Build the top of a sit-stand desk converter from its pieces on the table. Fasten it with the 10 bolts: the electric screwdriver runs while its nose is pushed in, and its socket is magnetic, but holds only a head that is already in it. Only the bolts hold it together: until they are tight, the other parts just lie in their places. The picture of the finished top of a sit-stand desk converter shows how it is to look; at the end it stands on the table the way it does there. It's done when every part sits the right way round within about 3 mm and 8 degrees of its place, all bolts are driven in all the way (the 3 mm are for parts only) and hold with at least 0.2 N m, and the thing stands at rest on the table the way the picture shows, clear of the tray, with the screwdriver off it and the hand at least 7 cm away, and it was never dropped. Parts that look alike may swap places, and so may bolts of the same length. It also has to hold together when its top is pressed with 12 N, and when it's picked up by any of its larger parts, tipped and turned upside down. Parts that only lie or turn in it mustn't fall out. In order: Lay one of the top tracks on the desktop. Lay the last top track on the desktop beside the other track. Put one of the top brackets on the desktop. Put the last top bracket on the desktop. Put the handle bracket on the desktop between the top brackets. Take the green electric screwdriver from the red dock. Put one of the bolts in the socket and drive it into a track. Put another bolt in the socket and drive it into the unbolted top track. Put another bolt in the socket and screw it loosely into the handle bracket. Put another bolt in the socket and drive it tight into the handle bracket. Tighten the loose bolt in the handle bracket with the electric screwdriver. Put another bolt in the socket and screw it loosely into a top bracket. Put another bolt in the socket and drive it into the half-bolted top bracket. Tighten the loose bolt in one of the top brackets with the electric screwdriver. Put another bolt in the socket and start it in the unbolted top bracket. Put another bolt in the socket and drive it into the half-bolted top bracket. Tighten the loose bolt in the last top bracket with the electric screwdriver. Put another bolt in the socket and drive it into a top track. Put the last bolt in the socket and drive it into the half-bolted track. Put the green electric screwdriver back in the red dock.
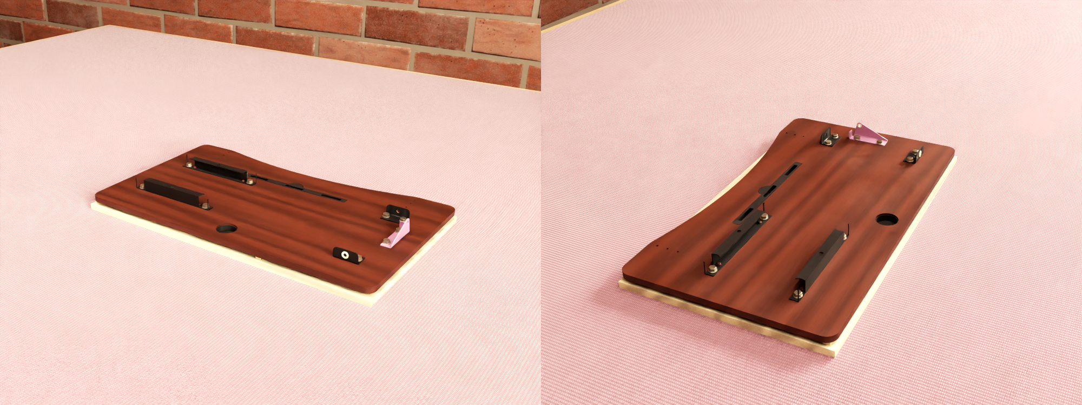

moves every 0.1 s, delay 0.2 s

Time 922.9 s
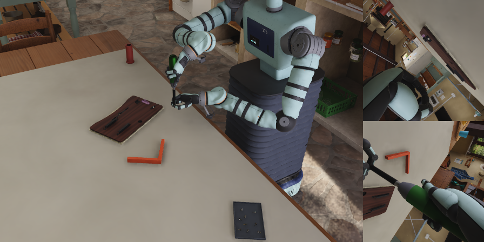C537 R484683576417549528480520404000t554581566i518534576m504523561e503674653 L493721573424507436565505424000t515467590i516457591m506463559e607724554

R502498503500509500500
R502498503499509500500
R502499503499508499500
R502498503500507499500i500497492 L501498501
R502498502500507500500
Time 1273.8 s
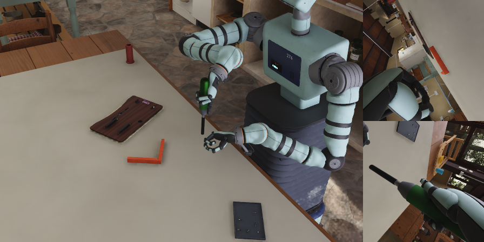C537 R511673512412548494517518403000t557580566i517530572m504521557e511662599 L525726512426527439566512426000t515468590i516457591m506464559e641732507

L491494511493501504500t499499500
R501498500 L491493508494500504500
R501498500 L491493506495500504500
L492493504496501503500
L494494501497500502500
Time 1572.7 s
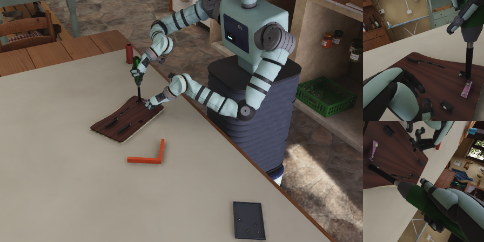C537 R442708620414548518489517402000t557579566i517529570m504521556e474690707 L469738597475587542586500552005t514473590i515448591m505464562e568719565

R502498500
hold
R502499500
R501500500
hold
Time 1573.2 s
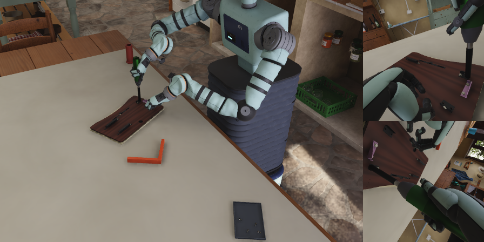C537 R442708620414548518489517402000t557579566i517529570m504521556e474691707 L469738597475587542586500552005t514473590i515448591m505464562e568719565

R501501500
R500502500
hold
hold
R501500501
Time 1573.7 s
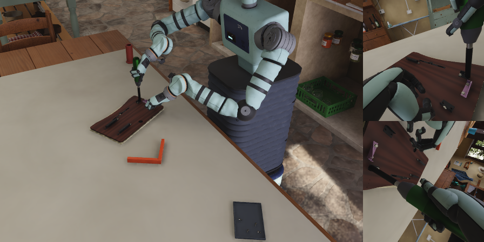C537 R442708620414548518490517402000t557579566i517529570m504521556e474691707 L469738597475587542586500552005t514473590i515448591m505464562e568719565

hold
R501501501
hold
hold
R501501500
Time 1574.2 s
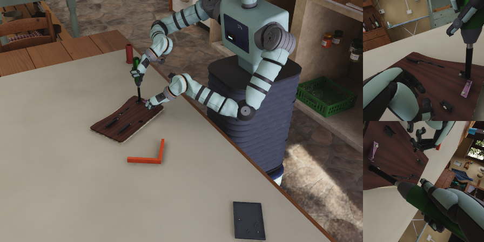C537 R442708620414548518490517402000t557579566i517529570m504521556e474691707 L469738597475587542586500552005t514473590i515448591m505464562e568719565

hold
R501501500
hold
R501501501
hold
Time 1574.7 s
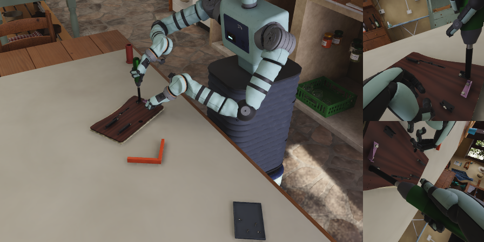C537 R442709620414548518490517402000t557579566i517529570m504521556e474691707 L469738597475587542586500552005t514473590i515448591m505464562e568719565

R500501501
hold
R501501500
hold
hold
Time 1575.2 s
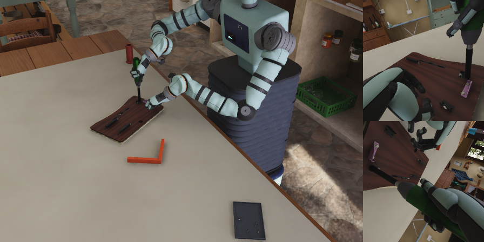C537 R442709620414549517490517402000t557579566i517529570m504521556e474691707 L469738597475587542586500552005t514473590i515448591m505464562e568719565

R501501501
hold
hold
hold
hold
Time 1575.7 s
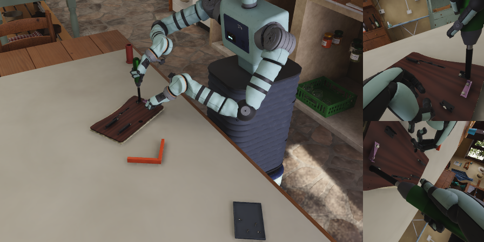C537 R442709620414548517490517402000t557579566i517529570m504521556e474691707 L469738597475587542586500552005t514473590i515448591m505464562e568719565

hold
hold
hold
hold
hold
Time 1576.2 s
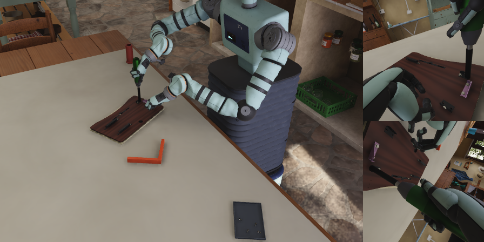C537 R442709620414548517490517402000t557579566i517529570m504521556e474691707 L469738597475587542586500552005t514473590i515448591m505464562e568719565

hold
hold
hold
hold
hold
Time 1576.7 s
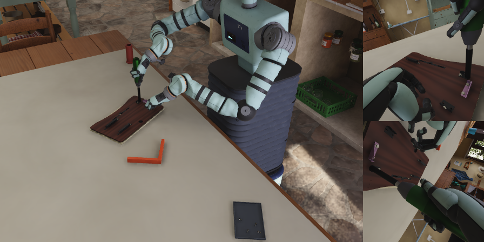C537 R442709620414548518490517402000t557579566i517529570m504521556e474691707 L469738597475587542586500552005t514473590i515448591m505464562e568719565

hold
hold
R500470500e492484496
R500406500
R502411501
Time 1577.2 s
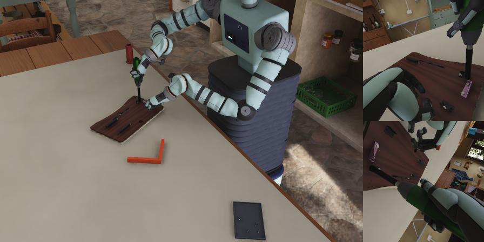C537 R442708620414549518490517402000t557579566i517529570m504521557e474691707 L469738597475587542586500552005t514473590i515448591m505464562e568719565

R504510501
R502569501e513533511
R501544502
R502508501
hold
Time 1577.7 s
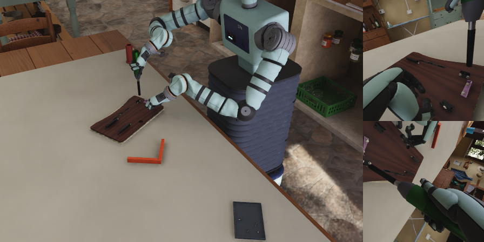C537 R442702621414548518489518402000t557579566i517529570m504521557e472687706 L469738597475587542586500552005t514473590i515448591m505464562e568719565

hold
hold
hold
hold
hold
R501497500
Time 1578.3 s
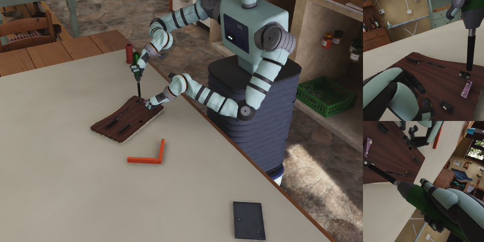C537 R442702621414548518490517402000t557579566i517529570m504521557e472688706 L469738597475587542586500552005t514473590i515448591m505464562e568719565

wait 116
L501497500
L501494500
R502497500 L502490500500501501500
R502496500 L503486499499502501500
R502495500500499500500 L505484497498505502500
R502494499 L507485495497508503500
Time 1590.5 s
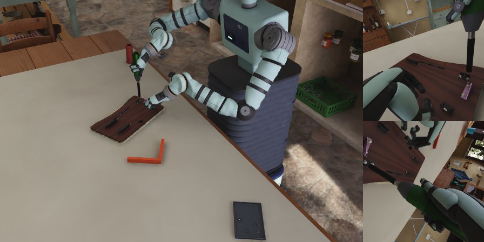C537 R442702621414548518489517402000t557579566i517529570m504521557e472687706 L469736597474587542586501551005t514473590i515448591m505464562e568719565

R502493499500499500500 L509488493495511503500
R503492499 L512493491494514504500
R504491498500499500500 L514497490493516505500
R504490497500498500500 L514498490493517505500
R504489496500497499500 L514498489493517505500
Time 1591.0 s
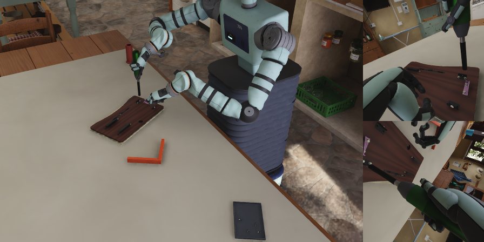C537 R442700620414548517491517402000t557579566i517529570m504521557e472686706 L473730593477589539593509535005t514473590i515448591m505464562e571716557

R505487496 L514497489493517504500
R506485496500498500500 L514498489494517504500
R506485495500497500500 L513498489494517504500
R507484493500497500500 L513498490494517503500
R508483492500497500500 L514499489494517503500
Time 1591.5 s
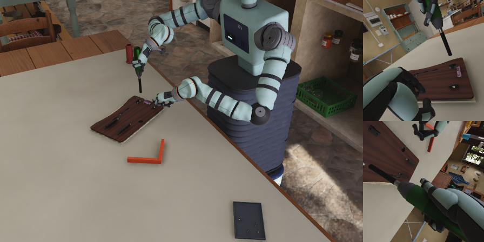C537 R444694618413548513495518402000t557579566i517529570m504521557e471684704 L481730587480592533598521502005t514473590i515448591m505464562e579709545

R509483492500496500500 L514499489494517503500
R510483492500496499500 L514498490494517503500
R510483491500496499500 L514497490494518503500
R510482491499496500500 L513497490494518502500
R510483491499497500500 L513498490494517502500
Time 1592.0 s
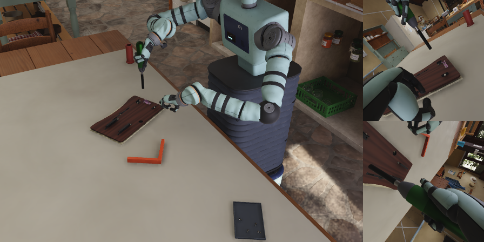C537 R448686613412548507502518402000t557579566i517529570m504521557e469680700 L488730581484595528591525468005t514473590i515448591m505464562e585700536

R510484491500497500500 L513499490494518502500
R510484491500497500500 L513498490494518502500
R509485492500497499500 L513498490495518501500
R508486493500497499500 L514498490495518501500
R508487494500497500500 L514498490494518501500
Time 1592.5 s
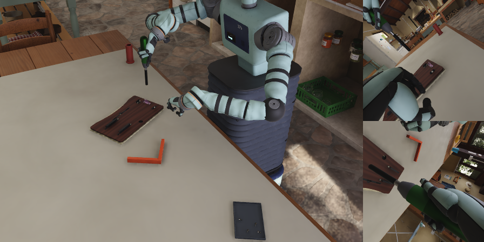C537 R453678607412547501508518402000t557579566i517529570m504521557e468676694 L495730575487597522574524437005t514473590i515448591m505464562e587694532

R508488494500497500500 L514498491494518501500
R507488495500497499500 L514499491495518500500
R506490496 L513498490495518500500
R505491497499498500500 L513498490495518500500
R504492498 L514499490496518500500
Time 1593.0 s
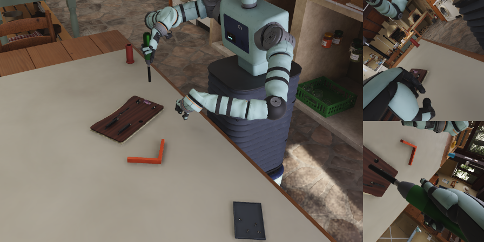C537 R457672603412547497514518403000t557579566i517529570m504521557e468672690 L503730568492598516547518413005t514473590i515448591m505464562e587691530

R504493499 L513498490496518500500
R504494499500499499500 L513498491495518499500
L513498491495518498500
R502496500 L513498490496518498500
R501497500500500500500 L513498490496518499500
